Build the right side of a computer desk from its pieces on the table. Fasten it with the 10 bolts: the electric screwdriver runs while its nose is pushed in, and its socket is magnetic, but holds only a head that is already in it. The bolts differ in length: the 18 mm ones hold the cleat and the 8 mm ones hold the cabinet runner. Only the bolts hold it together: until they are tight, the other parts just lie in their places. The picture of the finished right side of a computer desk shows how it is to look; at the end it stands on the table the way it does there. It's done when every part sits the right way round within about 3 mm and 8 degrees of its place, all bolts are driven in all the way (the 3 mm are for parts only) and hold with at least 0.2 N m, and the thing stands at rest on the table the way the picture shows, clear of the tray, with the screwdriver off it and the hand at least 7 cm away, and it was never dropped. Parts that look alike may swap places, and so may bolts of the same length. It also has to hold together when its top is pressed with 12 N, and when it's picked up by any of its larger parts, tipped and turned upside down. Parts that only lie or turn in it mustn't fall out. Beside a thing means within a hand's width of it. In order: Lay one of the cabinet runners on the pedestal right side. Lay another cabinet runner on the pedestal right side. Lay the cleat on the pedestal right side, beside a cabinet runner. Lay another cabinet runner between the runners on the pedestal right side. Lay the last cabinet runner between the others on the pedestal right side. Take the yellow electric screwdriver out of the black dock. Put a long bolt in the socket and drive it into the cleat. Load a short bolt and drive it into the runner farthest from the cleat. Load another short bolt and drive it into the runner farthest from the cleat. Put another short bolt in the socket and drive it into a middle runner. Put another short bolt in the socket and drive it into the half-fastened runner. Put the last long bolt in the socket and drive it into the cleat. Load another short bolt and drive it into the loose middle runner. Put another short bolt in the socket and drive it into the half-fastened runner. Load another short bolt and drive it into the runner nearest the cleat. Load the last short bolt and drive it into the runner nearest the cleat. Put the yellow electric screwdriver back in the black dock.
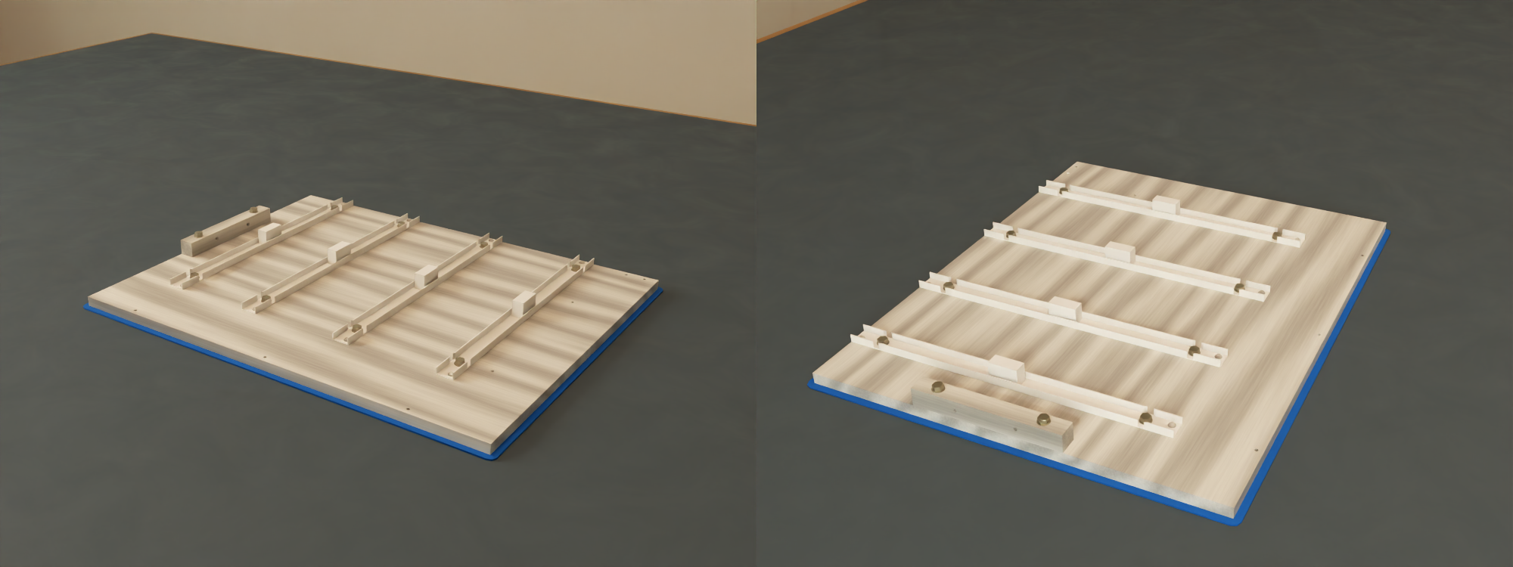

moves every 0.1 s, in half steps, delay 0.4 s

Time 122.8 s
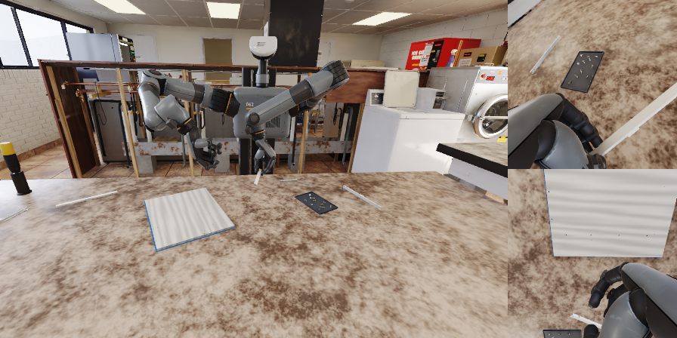C522 R471567438597525494476596514011t517528607i526565609m506544575r487541566e393512517 L505593478458590491410460520007t517467624i524443625m506444625r486457556e578500491

R468546480481472480500e511532468 L439506446485494559500
R484542488484476483500 L436506449485494559500
R503534495487480485500 L436504449485496557500
R519520502492488489500 L439504452485496555500
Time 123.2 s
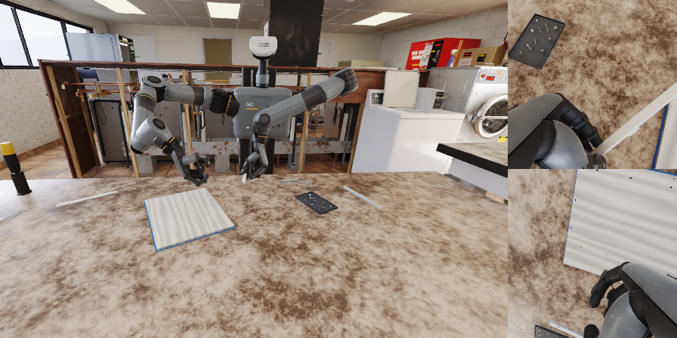C522 R463578434598512513488599494011t517528607i526565609m506544575r487541566e394519512 L491592465424562481435428524007t517467624i524443625m506444625r486457556e587507491

R530508508 L444502455484496550500
R527502509 L458502464488496539500
R517500506 L473502473491496527500
R510500503 L486502489496498513500
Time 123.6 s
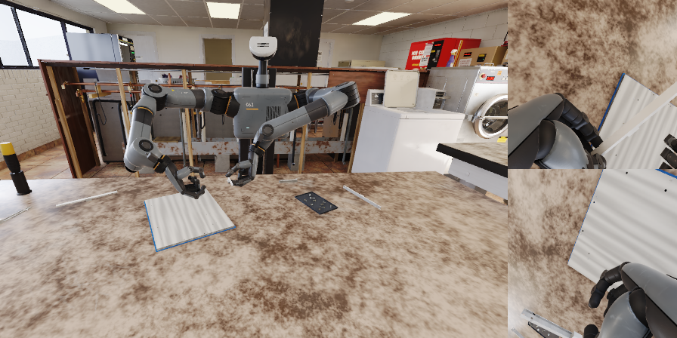C522 R462585433596503527502599484011t517528607i526565609m506544575r487541566e397525506 L477592453406523473469410532007t517467624i524443625m506444625r486457556e589521488

hold
hold
hold
hold
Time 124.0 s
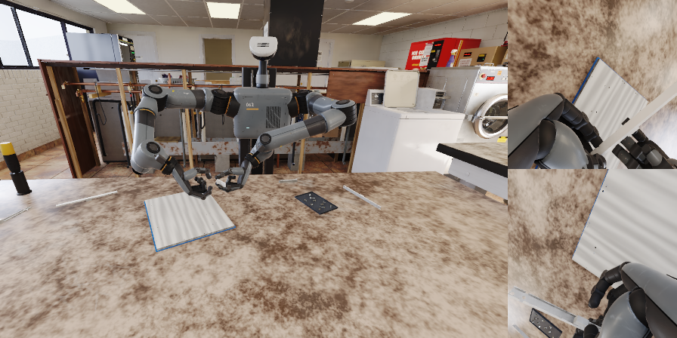C522 R466585434596503527502599483011t517528607i526565609m506544575r487541566e397525506 L470591447404501471487408537007t517467624i524443625m506444625r486457556e590534488

hold
L500500500
hold
hold
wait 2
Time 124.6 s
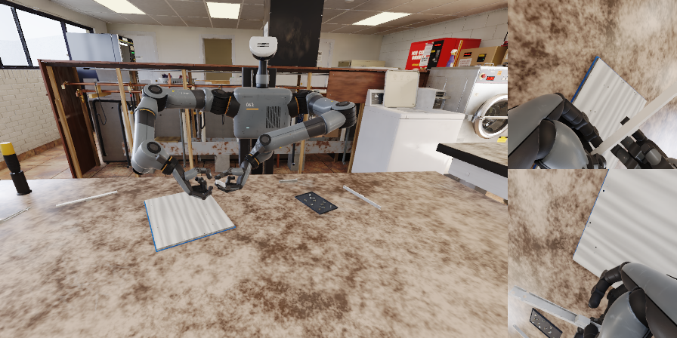C522 R466585434596503527502599483011t517528607i526565609m506544575r487541566e397525506 L470591447404501470487408537007t517467624i524443625m506444625r486457556e590535488

hold
hold
hold
Li499507498
hold
hold
Li499508497
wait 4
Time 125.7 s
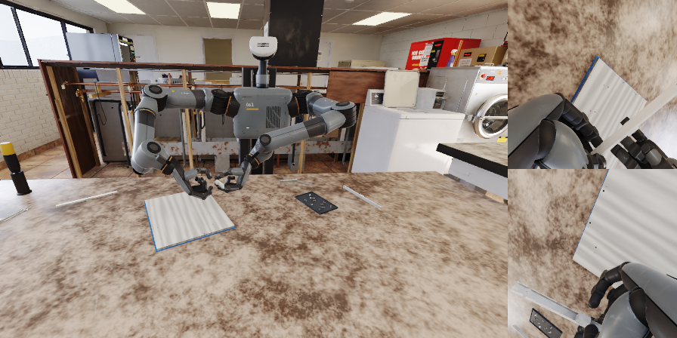C522 R466585434596503527502599483011t517528607i526565609m506544575r487541566e397525506 L470591447404501470487408537007t517467624i524443625m506444625r486457556e590535488

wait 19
Lt501486496
hold
hold
hold
hold
hold
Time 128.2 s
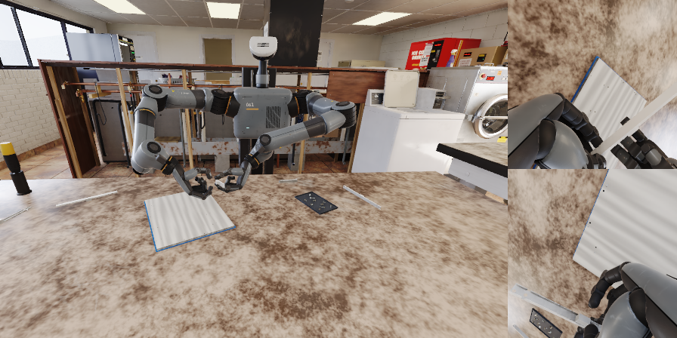C522 R466585434596503527502599483011t517528607i526565609m506544575r487541566e397525506 L470591447404501470487408537007t517467624i524443625m506444625r486457556e590535488

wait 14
Lm500505498
hold
hold
hold
hold
hold
hold
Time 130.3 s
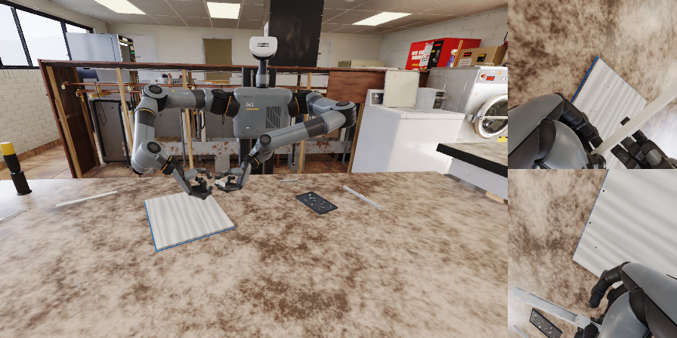C522 R466585434596503527502599483011t517528607i526565609m506544575r487541566e397525506 L470591447404501470487408537007t517467624i524443625m506443625r486457556e590535488

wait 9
Lm500506497
hold
hold
hold
hold
hold
hold
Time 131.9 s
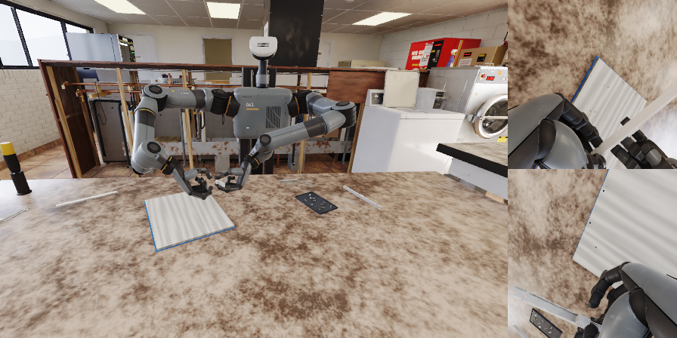C522 R466585434596503527502599483011t517528607i526565609m506544575r487541566e397525506 L470591447404501470487408537007t517467624i524443625m506444625r486457556e590535488

Lt502486495
hold
hold
hold
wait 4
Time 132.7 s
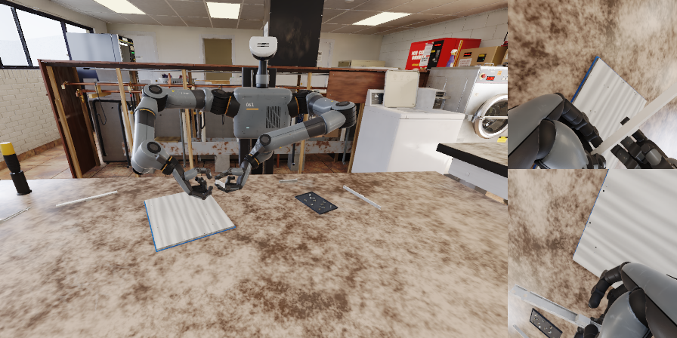C522 R466585434596503527502599483011t517528607i526565609m506544575r487541566e397525506 L470591447404501470487408537007t517467623i524443625m506444625r486457556e590535488

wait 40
Lt501486496
hold
hold
hold
Lt502486496
hold
hold
hold
hold
hold
Lm500505498
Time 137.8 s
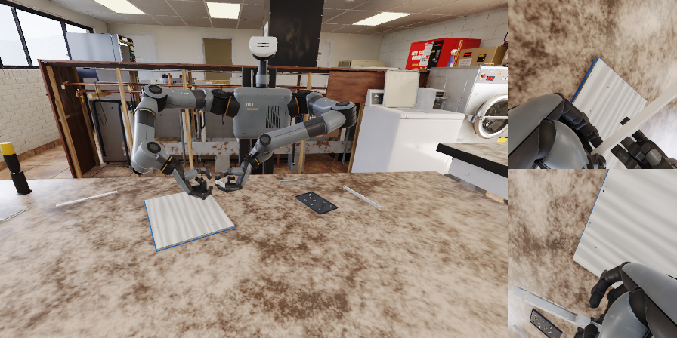C522 R466585434596503527502599483011t517528607i526565609m506544575r487541566e397525506 L470591447404501470487408537007t517467624i524443625m506444625r486457556e590535488

hold
hold
hold
hold
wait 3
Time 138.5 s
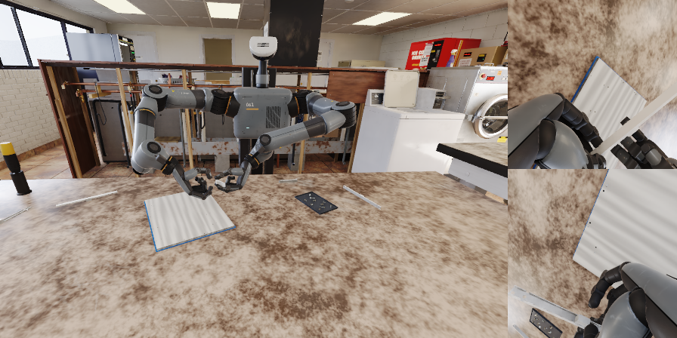C522 R466585434596503527502599483011t517528607i526565609m506544575r487541566e397525506 L470591447404501470487408537007t517467624i524443625m506443625r486457556e590535488

hold
hold
hold
hold
hold
hold
hold
hold
hold
hold
hold
hold
Lm500506497
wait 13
Lm500505498
hold
hold
hold
hold
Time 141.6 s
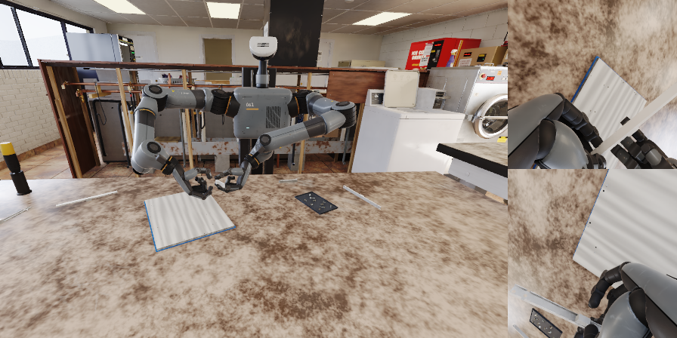C522 R466585434596503527502599483011t517528607i526565609m506544575r487541566e397525506 L470591447404501470487408537007t517467624i524443625m506444625r486457556e590535488

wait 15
Lm500506497
hold
hold
Lt501486496
hold
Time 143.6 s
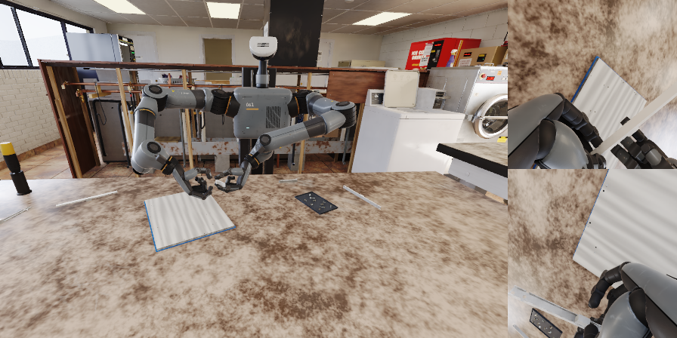C522 R466585434596503527502599483011t517528607i526565609m506544575r487541566e397525506 L470591447404501470487408537007t517467624i524443625m506443625r486457556e590535488

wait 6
R505502503500498500500
R514504503500496500500
R521506503500496500500
R523506502501496503500 Lm500505498
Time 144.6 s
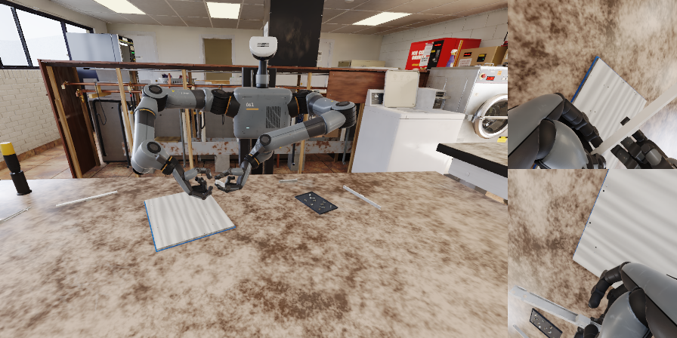C522 R466585434596503527502599483011t517528607i526565609m506544575r487541566e397525506 L470591447404501470487408537007t517467624i524443625m506444625r486457556e590535488

R521504503
R516500503500500500500
R509500504
R504500502
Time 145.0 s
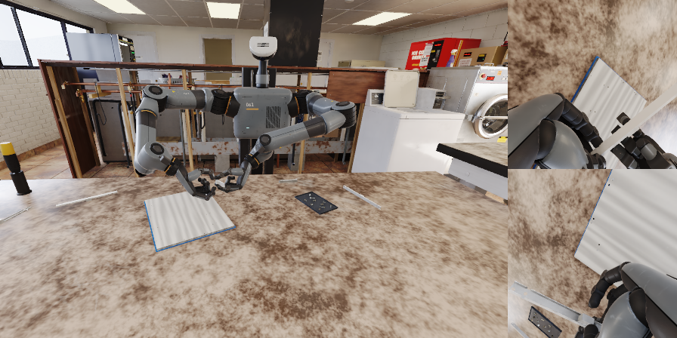C522 R470586435595503530501599484011t517528607i526565609m506544575r487541566e398526504 L470591447404501470487408537007t517467624i524443625m506443625r486457556e590535488

Lm500506497
hold
hold
hold
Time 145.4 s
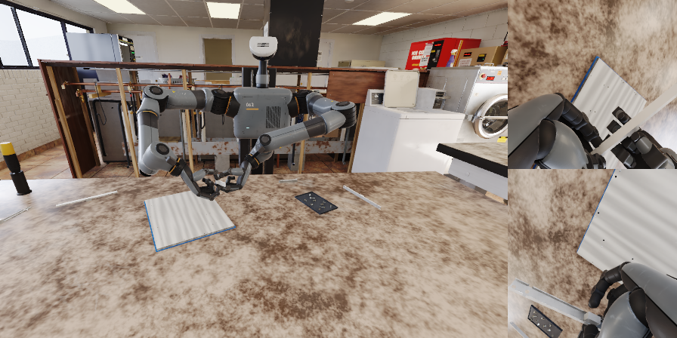C522 R472586436595503530502599484011t517528607i526565609m506544575r487541566e398526504 L470591447404501470487408537007t517467624i524443625m506443625r486457556e590535488

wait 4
Lt502486495
hold
hold
Lt502486496
hold
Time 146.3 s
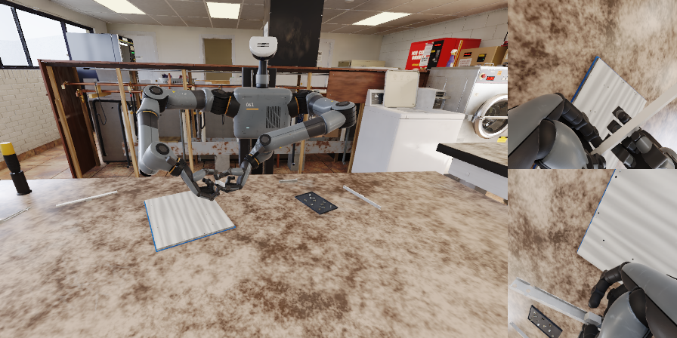C522 R472586435595503530502599484011t517528607i526565609m506544575r487541566e398526504 L470591447404501470487408537007t517467624i524443625m506443625r486457556e590535488

hold
hold
hold
hold
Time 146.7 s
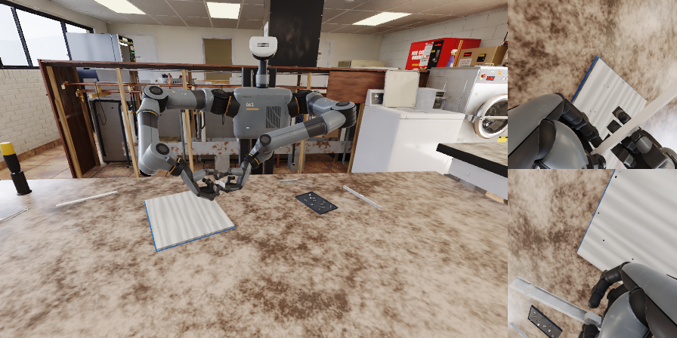C522 R472586435595503530502599484011t517528607i526565609m506544575r487541566e398526504 L470591447404501470487408537007t517467623i524443625m506444625r486457556e590535488

hold
hold
hold
hold
Lm500505498
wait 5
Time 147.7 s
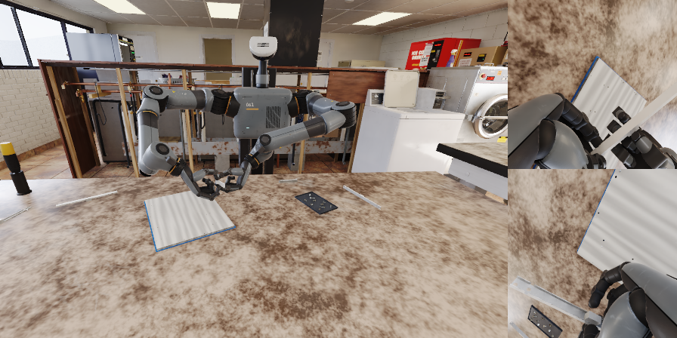C522 R472586435595503530502599484011t517528607i526565609m506544575r487541566e398526504 L470591447404501470487408537007t517467624i524443625m506443625r486457556e590535488

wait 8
R498500499503502499500
hold
hold
hold
hold
hold
hold
